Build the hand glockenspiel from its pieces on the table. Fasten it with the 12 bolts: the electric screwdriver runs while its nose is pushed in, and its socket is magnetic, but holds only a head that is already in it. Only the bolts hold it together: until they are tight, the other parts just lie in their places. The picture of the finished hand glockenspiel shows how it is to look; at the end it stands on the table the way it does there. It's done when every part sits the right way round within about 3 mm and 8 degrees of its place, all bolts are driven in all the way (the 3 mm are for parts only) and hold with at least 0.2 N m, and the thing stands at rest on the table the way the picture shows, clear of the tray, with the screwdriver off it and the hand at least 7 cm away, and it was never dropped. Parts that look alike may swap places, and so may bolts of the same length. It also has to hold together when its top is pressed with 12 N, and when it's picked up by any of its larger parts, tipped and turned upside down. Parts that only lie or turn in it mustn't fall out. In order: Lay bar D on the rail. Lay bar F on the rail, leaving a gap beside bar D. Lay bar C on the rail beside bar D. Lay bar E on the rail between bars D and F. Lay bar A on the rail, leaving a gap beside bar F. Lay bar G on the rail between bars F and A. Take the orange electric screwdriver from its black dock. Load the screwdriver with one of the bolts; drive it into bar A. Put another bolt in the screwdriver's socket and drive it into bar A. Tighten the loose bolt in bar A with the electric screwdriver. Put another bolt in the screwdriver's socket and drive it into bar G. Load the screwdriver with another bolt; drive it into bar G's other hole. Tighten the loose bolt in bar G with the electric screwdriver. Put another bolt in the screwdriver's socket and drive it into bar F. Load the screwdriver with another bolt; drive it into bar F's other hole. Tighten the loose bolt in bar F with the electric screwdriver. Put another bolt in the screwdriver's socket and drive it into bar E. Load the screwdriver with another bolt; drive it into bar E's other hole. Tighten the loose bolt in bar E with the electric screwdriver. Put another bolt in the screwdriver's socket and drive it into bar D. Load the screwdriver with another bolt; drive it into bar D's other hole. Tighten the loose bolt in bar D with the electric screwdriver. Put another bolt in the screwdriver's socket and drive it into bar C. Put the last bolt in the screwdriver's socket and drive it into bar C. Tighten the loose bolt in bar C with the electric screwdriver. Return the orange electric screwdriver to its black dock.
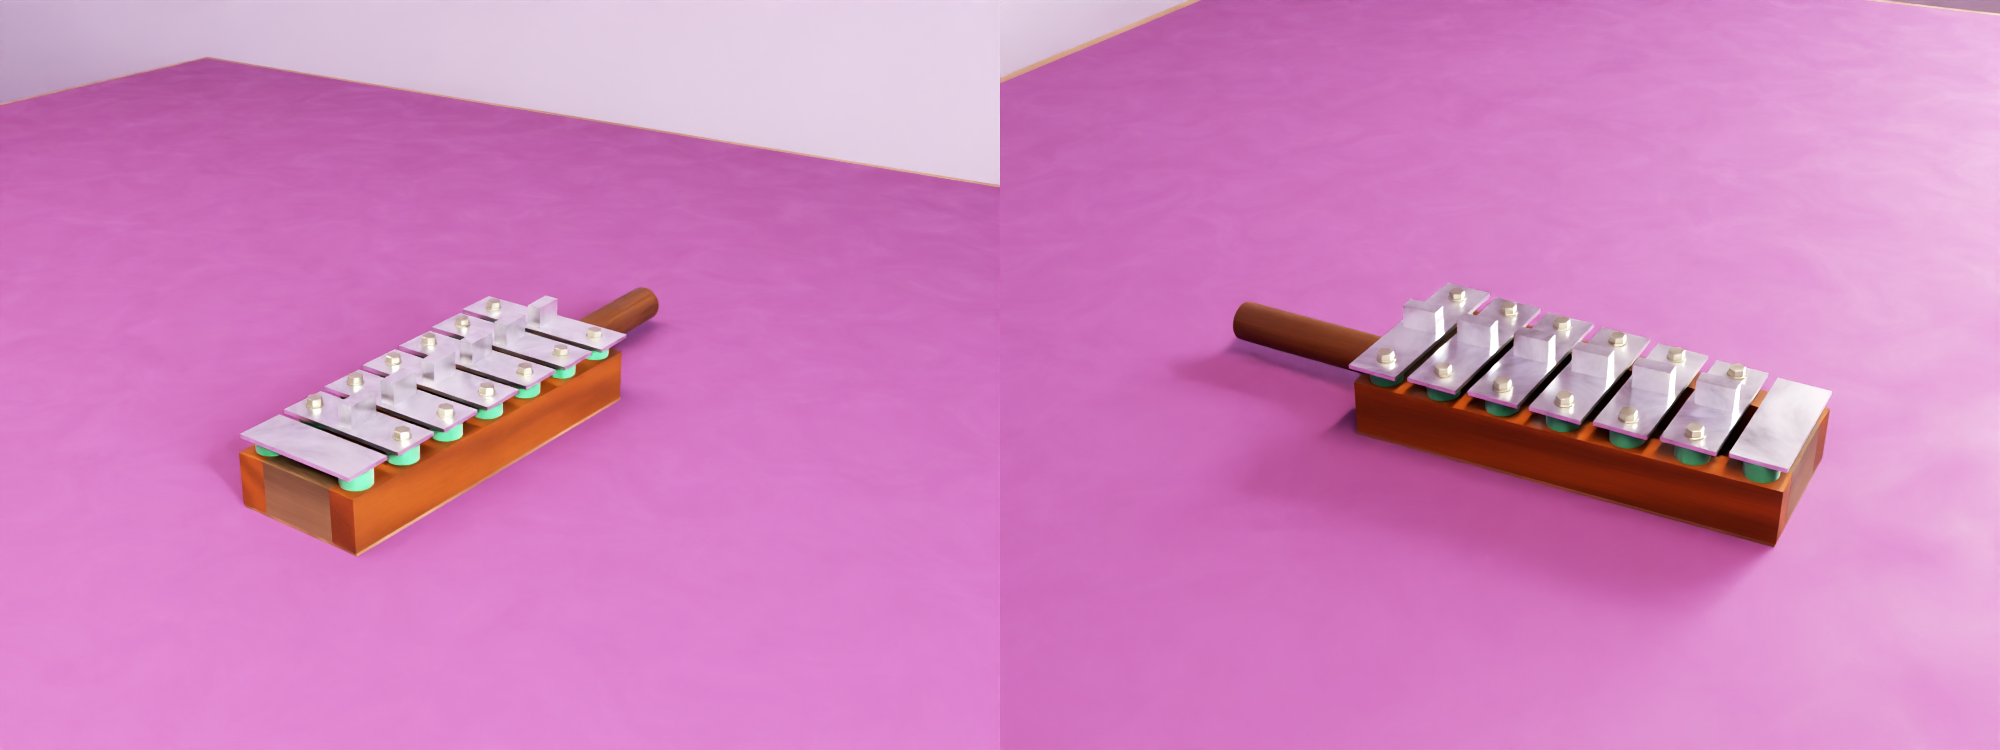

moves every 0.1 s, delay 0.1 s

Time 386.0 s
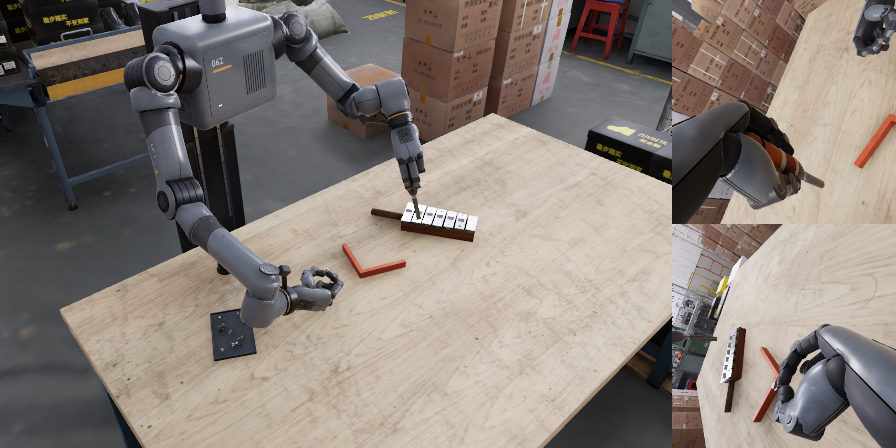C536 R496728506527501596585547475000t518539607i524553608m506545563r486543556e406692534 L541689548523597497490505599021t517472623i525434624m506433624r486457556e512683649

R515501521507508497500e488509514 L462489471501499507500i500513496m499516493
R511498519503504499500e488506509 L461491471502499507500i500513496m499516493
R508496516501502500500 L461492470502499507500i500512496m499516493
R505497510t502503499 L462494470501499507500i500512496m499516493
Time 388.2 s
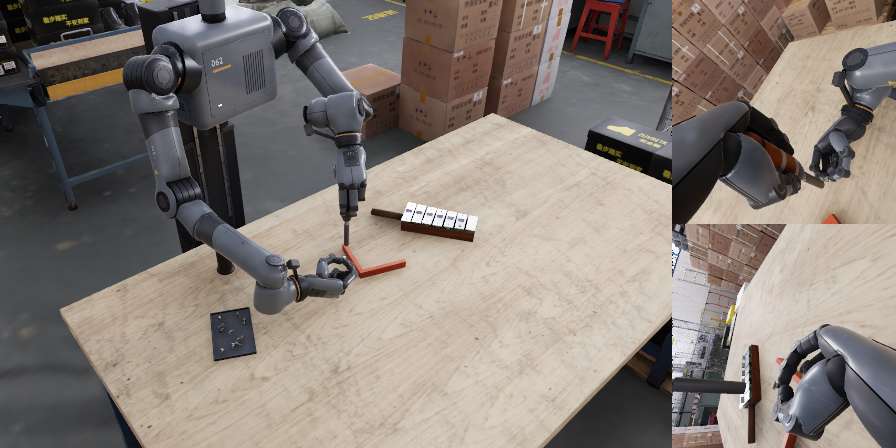C536 R504727517538491592583547470000t518539607i524553608m506545563r486543556e402695539 L505688519500600503486497599021t517472623i525434624m506433624r486457556e516672624

Li500513496m499516493e524474506
Li500513496m499516493
Li500513496m499516493
Li500513496m499516493
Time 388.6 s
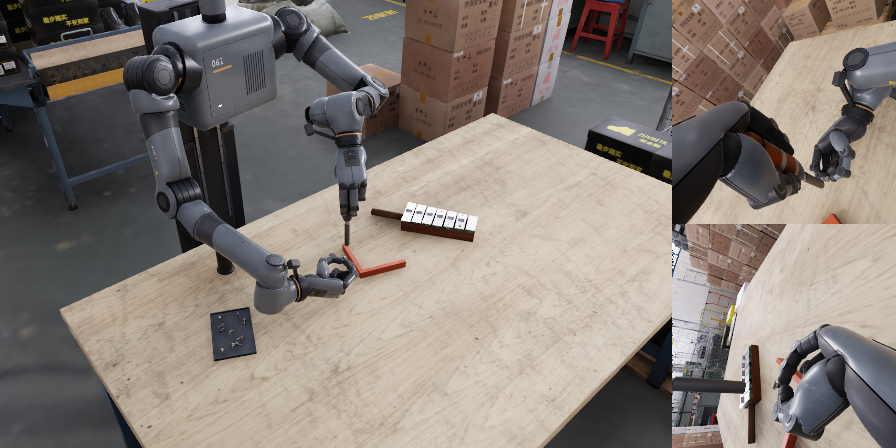C536 R504727517538491592583547470000t518539607i524553608m506545563r486543556e402695539 L505688519500600503486497599021t517472623i525434624m506433624r486457556e522666626

Rt500503499 Li500513496m499516493
Li500513496m499516493
Li500513496m499516493
Li500513496m499516493
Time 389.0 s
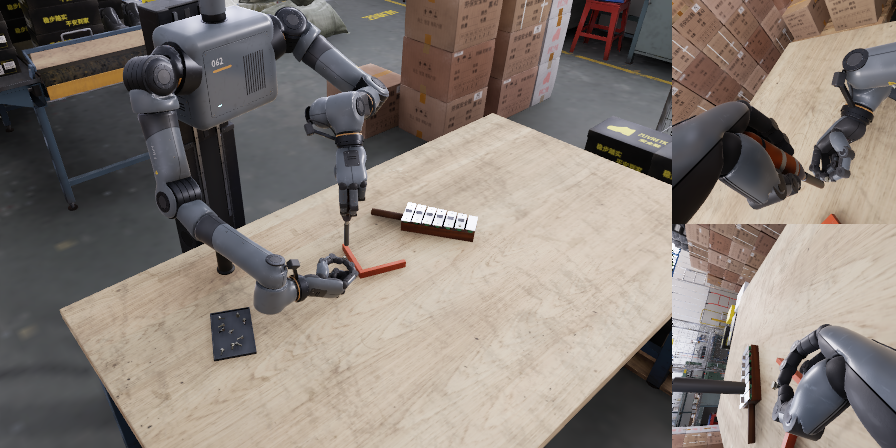C536 R504727517538491592583547470000t518539607i524553608m506545563r486543556e402695539 L505688519500600503486497599021t517472623i525434624m506433624r486457556e522666626

Li500513496m499516493
Li500513496m499516493
Ri500496497 Li500513496m499516493
Li500513496m499516493
Li500513496m499516493
Li500513496m499516493
Li500513496m499516493
Li500513496m499516493
Li500513496m499516493
Li500513496m499516493
Li500513496m499516493
Li500513496m499516493
Li500513496m499516493
Li500513496m499516493
Li500513496m499516493
Li500513496m499516493
Li500513496m499516493
Li500512496m499516493
Li500512496m499516493
Li500513496m499516493
Li500513496
Li500513496
Li500512496
Li500512496
Li500513496
L499500500i500513496
L498504497i500513496
L497508495i500512496
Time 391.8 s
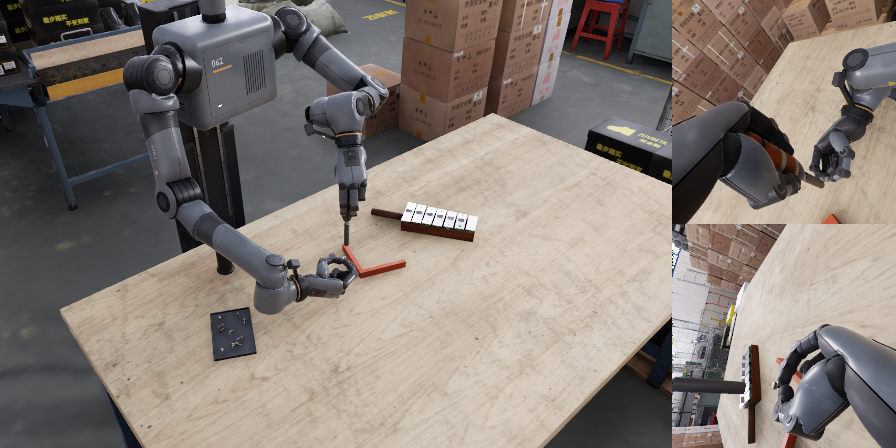C536 R504727517538491592583547470000t518539607i524553608m506545563r486543556e402695539 L505688519500600503486497599021t517471623i525434624m506433624r486457556e522666625

L496509493i500512496
L496510494i500513496
L497509496500499499500i500513496
Rt501502500 L499507499i500513496
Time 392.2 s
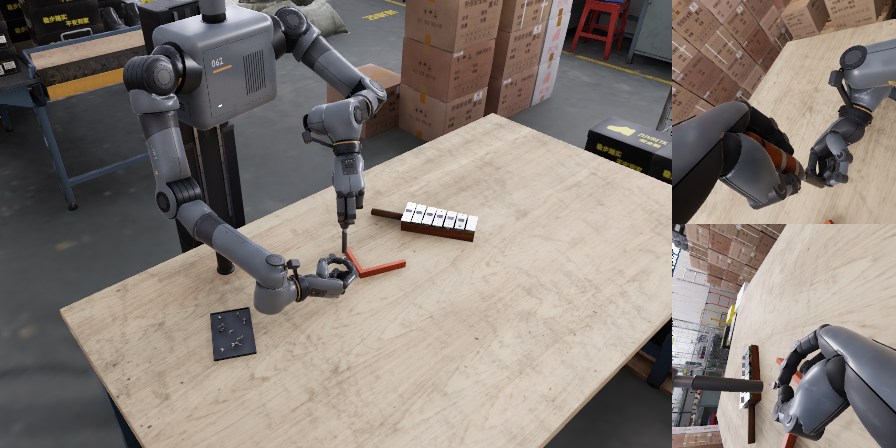C536 R504727517538491592583547470000t518539607i524553608m506545563r486543556e402695539 L504693516500600503486497599021t517471623i525434624m506433624r486457556e520667624

L499505500500500500500i500512496
L500503500i500512496
L501501500i500512496
Ri500495497 L501500500i500512496
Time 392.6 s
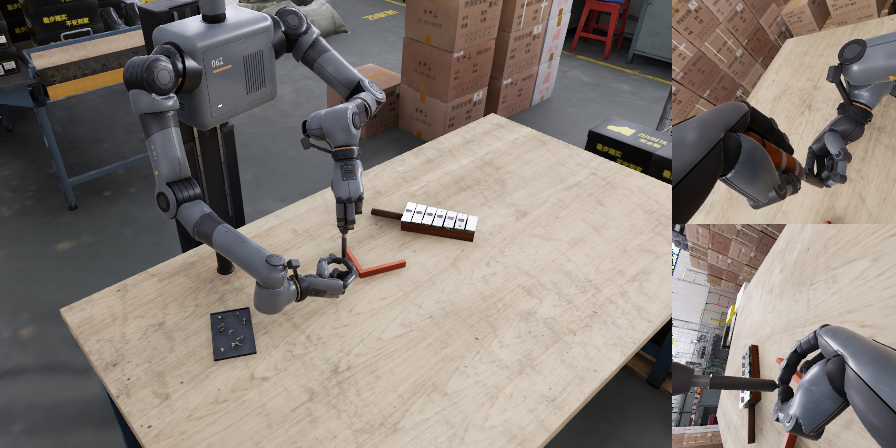C536 R504727517538491592583547470000t518539607i524553608m506545563r486543556e402695539 L504695516501600503485497599021t517471623i525434624m506433624r486457556e520668624

L501500501i500513496
L500499502i500513496
L498499503i500512496
L497500502i500512496
